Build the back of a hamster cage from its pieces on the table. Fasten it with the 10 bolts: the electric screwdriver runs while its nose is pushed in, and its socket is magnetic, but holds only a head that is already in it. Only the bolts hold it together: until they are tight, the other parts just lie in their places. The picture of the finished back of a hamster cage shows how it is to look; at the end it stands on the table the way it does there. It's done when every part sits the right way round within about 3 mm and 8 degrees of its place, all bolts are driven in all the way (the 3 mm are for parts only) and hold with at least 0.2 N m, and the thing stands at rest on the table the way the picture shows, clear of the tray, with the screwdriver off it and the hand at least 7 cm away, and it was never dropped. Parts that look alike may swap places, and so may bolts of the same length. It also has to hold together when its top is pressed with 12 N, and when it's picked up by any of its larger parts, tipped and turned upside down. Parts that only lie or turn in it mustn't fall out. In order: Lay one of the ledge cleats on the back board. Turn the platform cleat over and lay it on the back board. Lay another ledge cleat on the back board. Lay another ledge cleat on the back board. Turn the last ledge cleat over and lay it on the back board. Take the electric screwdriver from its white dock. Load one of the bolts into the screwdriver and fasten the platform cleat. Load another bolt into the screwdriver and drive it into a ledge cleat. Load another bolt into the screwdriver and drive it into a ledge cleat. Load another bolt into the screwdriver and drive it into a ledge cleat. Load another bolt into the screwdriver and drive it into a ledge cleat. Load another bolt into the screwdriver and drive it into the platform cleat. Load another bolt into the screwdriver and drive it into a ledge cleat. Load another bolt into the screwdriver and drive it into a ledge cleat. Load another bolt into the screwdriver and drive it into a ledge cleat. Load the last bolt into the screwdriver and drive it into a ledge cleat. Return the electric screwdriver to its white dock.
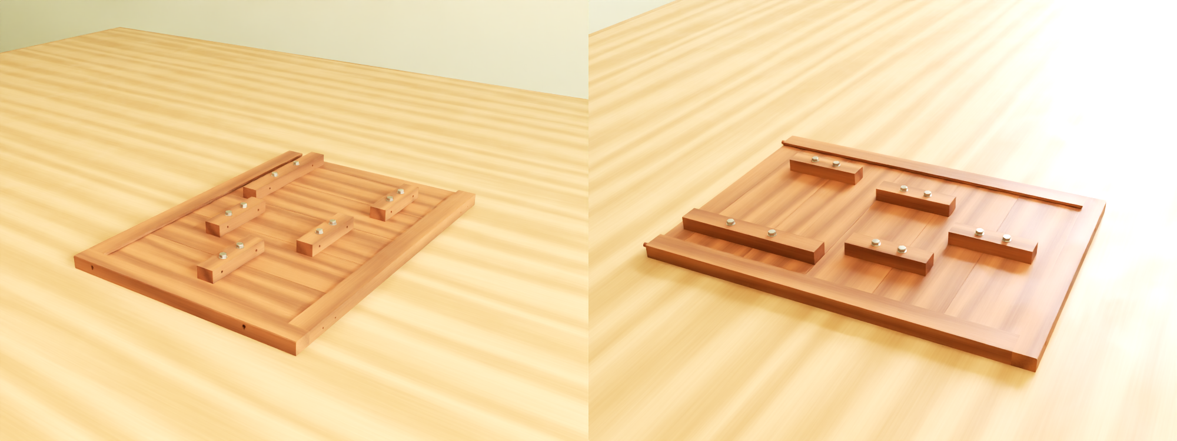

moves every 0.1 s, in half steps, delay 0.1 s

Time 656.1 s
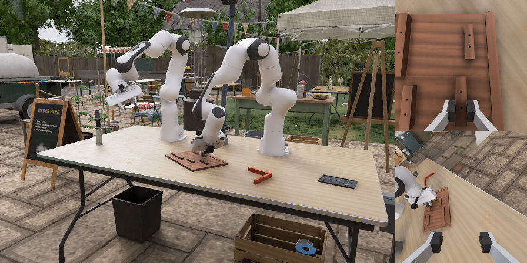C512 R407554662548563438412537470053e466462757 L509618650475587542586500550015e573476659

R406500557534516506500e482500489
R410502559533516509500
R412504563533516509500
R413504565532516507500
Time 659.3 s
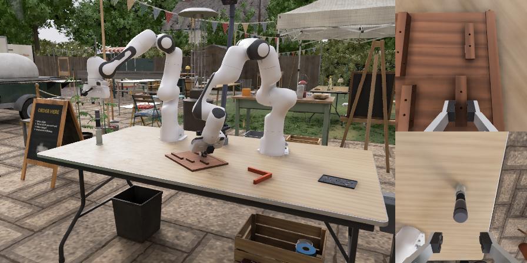C512 R340559734500600500411500546053e448461757 L509619650475587542586500551015e572477658

L500510500
L500508500
L500506500
L500504500
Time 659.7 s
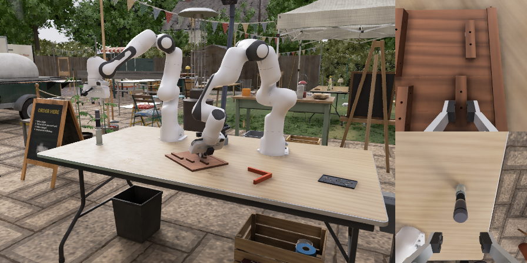C512 R340559734500600500411500546053e448461757 L509621650475587542586500551015e571478657

L502504499
L501504497
L502504499
L500504500
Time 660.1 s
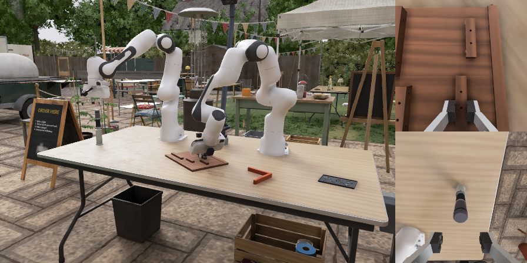C512 R340559734500600500411500546053e448461757 L509621650475587542586500551015e571478657

L500504500
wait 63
R500510500 L500504500500500500515
R503538501 L500504500500500500511
R503562501
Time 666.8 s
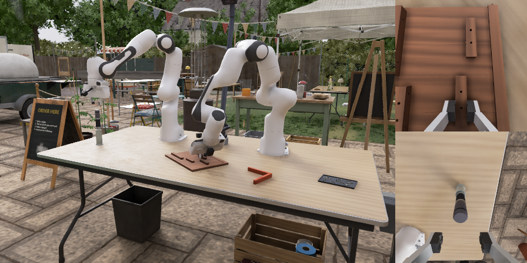C512 R340560734499600500411500546053e448461757 L509621650475587542586500551015e571478657

R503568501
R500560500 L502490499
R500544500 L505466497498500501500
R500530500 L519448484496504500490
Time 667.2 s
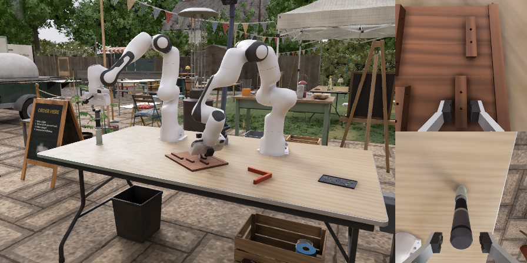C512 R340574734500600500411500546053e439462759 L509621650475587542586500551026e572477658

R500520500 L546452464492510502500
R502516499500500500460 L573466446490516503500
R500508500500500500460 L582480438489518504500
R500502500498500501460 L583486436488520503500
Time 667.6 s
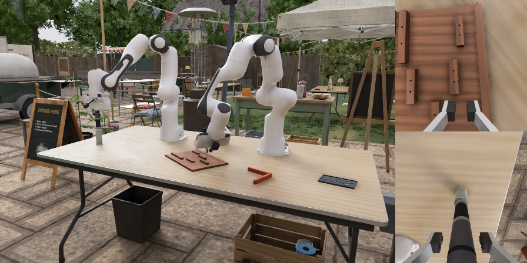C512 R340578734500600500411500546053e437463759 L518612643476589539589504545016e581471661

R500500500500500500460 L586488434488520503500
R500500500500500500469 L587486431488520503500
L590488432488520500500
R500500500 L590490432488520500500
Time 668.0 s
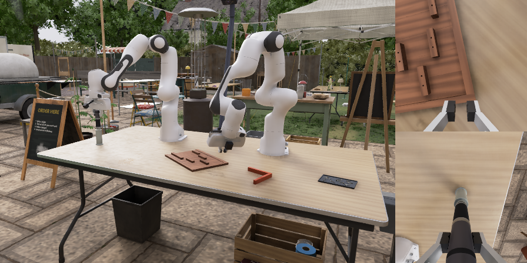C512 R340578734500600500411500546030e436463759 L536609630479592534595511531016e590467662

L592490431487518501500
L593490432487518501500
L590490436488520500500
L589492439488520500500
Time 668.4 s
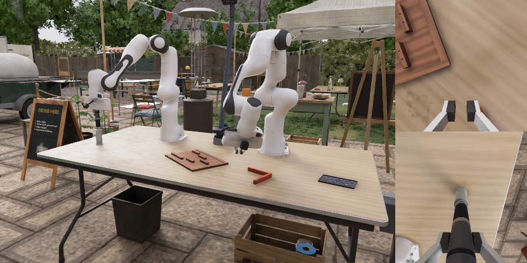C512 R340578734500600500411500546030e436463759 L556607616482594528598514516016e598465662

L590492441488520500500
L593492441488520500500
L596494442488520500500
L598496445490520499500
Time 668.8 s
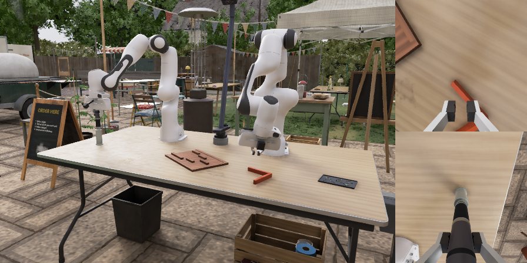C512 R340578734500600500411500546030e436463759 L577605602486596522599515497016e605464660

L599496447489520497500
L599496447489520497500
L598496450489520497500
L599498452489522497500
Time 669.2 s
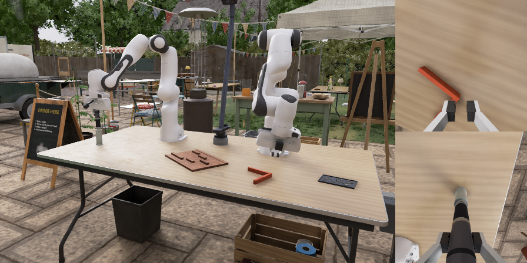C512 R340578734500600500411500546030e436463759 L598604591490598517597514481016e609465657

L598500454489522497500
L600504458489520497500
L601502460489520497500
L602502461491520496500
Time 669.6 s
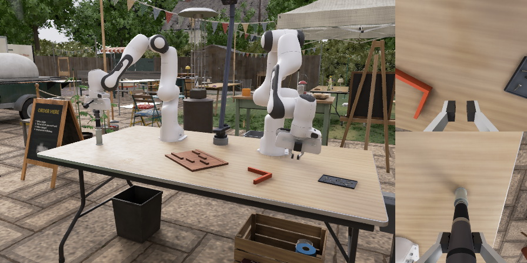C512 R340578734500600500411500546030e436463759 L619604582493599511593510465016e613466653

L602502461491520496500
L602504461491520496500
L604502460490520494500
L600502461490520494500
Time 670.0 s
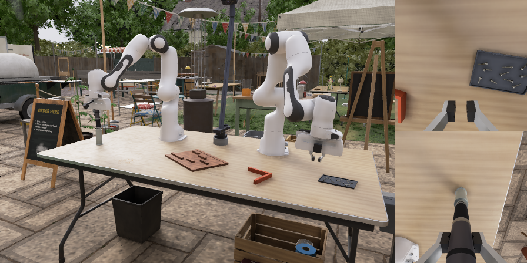C512 R340578734500600500411500546030e436463759 L641604574496600505586506450016e616470646

L589508462491518496500
L571516470494512497500
L539526484496506498500
L512526493
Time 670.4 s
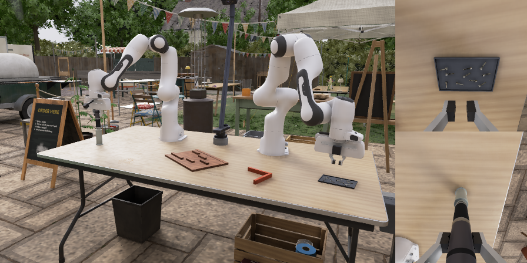C512 R340578734500600500411500546030e436463759 L657606568499600501580501440016e620473640

hold
hold
hold
hold
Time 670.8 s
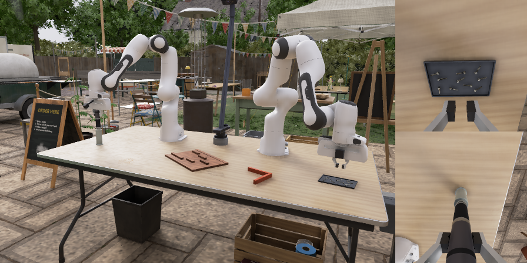C512 R340578734500600500411500546030e436463759 L659609567499600500580500440016e620475637

L500500500
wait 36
L500500500500498500504
L498502501500488500500
L496502505500474500500
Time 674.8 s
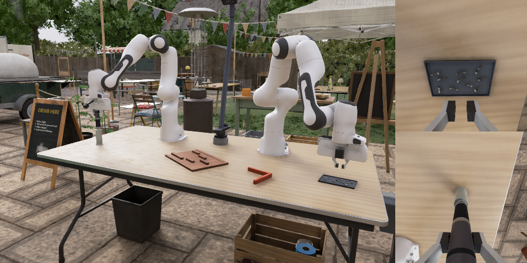C512 R340578734500600500411500546030e436463759 L659609567500600500582500443020e620475637

L491502508500460500497
L489502509500450500500
L488502507500444500500
L491502508502442499500
